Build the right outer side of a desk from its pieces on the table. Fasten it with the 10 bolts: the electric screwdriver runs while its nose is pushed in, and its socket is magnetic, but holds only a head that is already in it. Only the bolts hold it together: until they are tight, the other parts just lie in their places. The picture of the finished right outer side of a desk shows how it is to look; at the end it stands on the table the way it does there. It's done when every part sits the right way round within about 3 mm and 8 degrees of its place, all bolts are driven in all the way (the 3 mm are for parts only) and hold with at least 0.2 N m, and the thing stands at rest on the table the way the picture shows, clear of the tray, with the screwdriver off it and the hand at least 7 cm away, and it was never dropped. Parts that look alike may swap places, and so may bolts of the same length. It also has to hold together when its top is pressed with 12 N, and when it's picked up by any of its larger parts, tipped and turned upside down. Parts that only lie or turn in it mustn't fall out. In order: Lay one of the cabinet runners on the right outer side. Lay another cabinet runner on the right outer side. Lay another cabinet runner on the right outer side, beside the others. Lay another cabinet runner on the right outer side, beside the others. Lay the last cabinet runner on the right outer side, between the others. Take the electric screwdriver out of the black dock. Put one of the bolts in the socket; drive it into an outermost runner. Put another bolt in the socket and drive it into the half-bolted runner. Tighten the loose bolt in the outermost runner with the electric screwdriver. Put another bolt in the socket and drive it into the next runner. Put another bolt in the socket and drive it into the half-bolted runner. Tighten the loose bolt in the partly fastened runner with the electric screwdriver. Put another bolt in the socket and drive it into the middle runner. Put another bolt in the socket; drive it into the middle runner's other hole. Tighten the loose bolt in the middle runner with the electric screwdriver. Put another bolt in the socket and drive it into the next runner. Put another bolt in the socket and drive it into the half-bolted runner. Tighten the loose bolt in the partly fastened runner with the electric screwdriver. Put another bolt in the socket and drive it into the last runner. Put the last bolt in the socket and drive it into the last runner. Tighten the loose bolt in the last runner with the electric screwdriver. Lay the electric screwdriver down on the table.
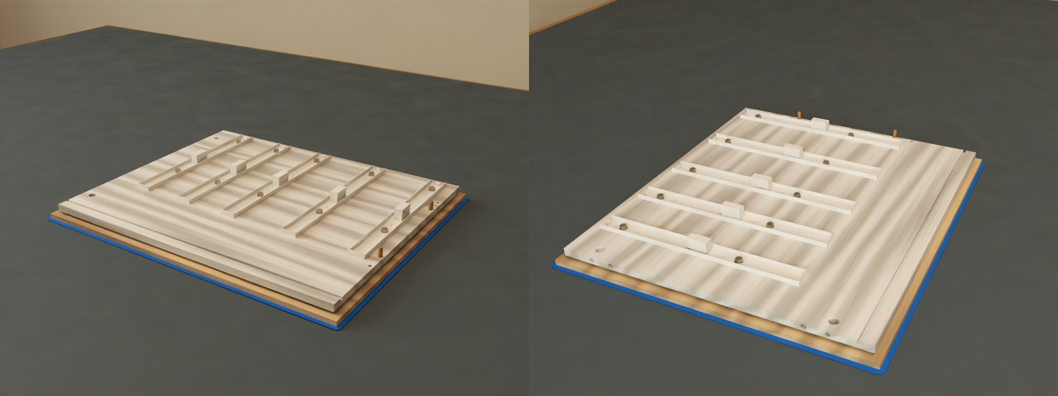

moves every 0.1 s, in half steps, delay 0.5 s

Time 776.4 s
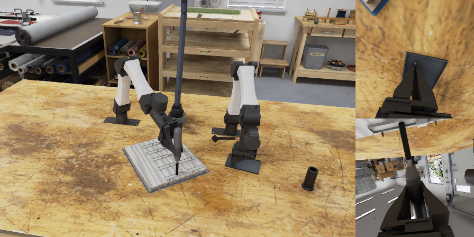C529 R507666474554527421582500557031 L567700500498600505532496594003

hold
hold
hold
hold
hold
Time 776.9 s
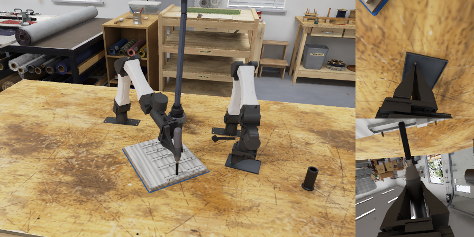C529 R507666474554527421582500557031 L567700500498600505532496595002

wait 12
R502488496496500498500
R506466491491500494500
R508450490487500492500
R506442488
R506436488
R506436488
R505442489
R507446493490498492500
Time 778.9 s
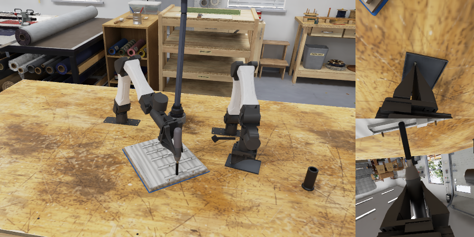C529 R507665474554527421582500557031 L567700500498600505532496594002

R510448493490496490500
R518444497490490485500
R521440502486484480500
R525436507484476474500
R528436512482470471500
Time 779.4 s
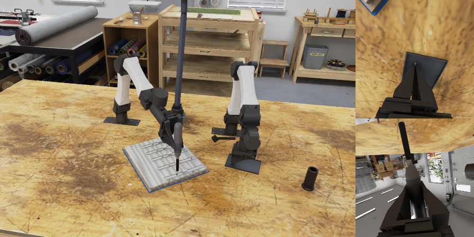C529 R507659473554527420582500557031 L567700500498600505532496594002

R533440516480464468500
R534444518476460466500 L500498500
R535444519474456467500 L500494500
R534448520474456469500 L499486498500500503500
R532450521474456474500 L495478496501500509500
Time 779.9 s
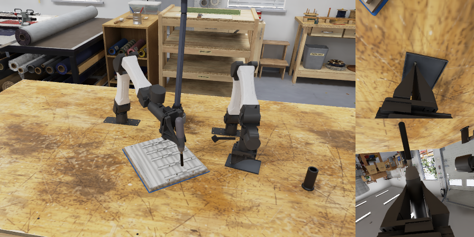C529 R510654475566521427575493566031 L567700500498600505532496595002

R530452523474456477500 L488470494501498519500
R532454524472456481500 L476464490501498529500
R532456524471456483500 L464460484501496543500
R530460525472456488500 L453458474500494556500
R529464524472458491500 L445458467498492567500
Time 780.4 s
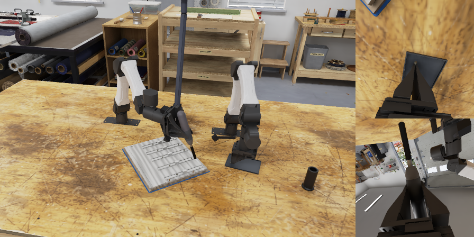C529 R518648481588498452548487587031 L567699500497600505532496595002

R529470521473462492500 L440460464494492572500
R526476516477470494500 L443462464493490573500
R520482511481478497500 L448460468493490566500
R517486507483484497500 L456460475495492555500
R513490505485492496500 L463464482494494541500
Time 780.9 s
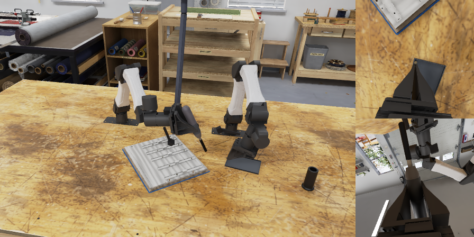C529 R525643486598484487513497599031 L559690496466594505529506596002

R508490501 L472472488495496528500
L481480494
L489486498500498507500
L494492499
hold
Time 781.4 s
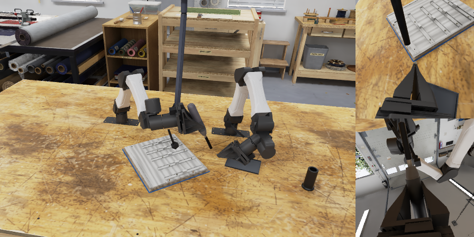C529 R531643490598484511490507599031 L547681489423564497514522596002

hold
hold
hold
hold
hold
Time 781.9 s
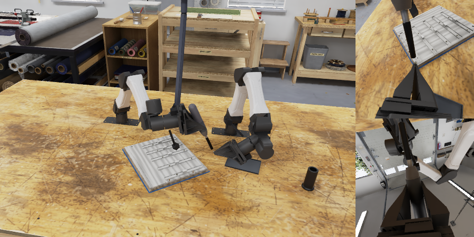C529 R531643490598484511490508599031 L544677488418557494510525596002

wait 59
L499496498
L494490499498500497500
L490486500497498492500
R502484499492500496500 L488484501
R502486499 L491486501
R500488500495502496500 L494488499501500502500
R500490500495502496500
R500492500 L498492497
R501492502496500498500 L497494495
R500492503 L497494495
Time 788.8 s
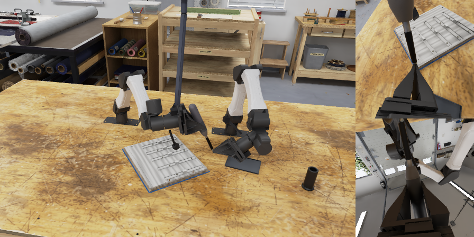C529 R531643490598484512489508599031 L542675488420559493511526596002

R500494503499500498500 L497494495
hold
R502492503499498498500 L499494496501498504500
R501492504500498500500 L499494496511494505500
R502492503 L498494497522488504500
